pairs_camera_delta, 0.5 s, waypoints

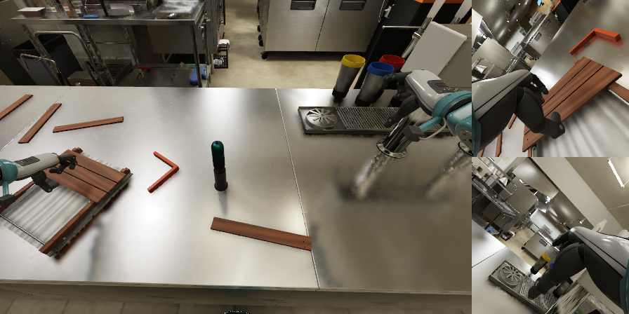R 380 -141 497, 0 3 100, 0 -100 3, 72, tips 15 -12 123, 15 105 124, 6 44 75. L -538 64 634, 0 51 86, -39 79 -47, 30, tips 16 -16 107, 16 -78 107, 6 -44 74. Base. Head 0 48. Camera 592, 0 -67 -74

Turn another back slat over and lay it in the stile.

R: position x=-16 y=+11 z=-6 rotation rx=-2.1 ry=+0.3 rz=+0.7 grip=-23 thumb thumb_x=+0 thumb_y=+15 thumb_z=+1 index index_x=+0 index_y=-18 index_z=-3 middle middle_x=+0 middle_y=+0 middle_z=+0 | L: position x=+10 y=-14 z=-10 rotation rx=+2.3 ry=-0.4 rz=-1.5 grip=+1 thumb thumb_x=+0 thumb_y=+0 thumb_z=+0 index index_x=+0 index_y=+0 index_z=+0 middle middle_x=+0 middle_y=+0 middle_z=-1 | base forward=+0 left=+0 turn_left=+0.0
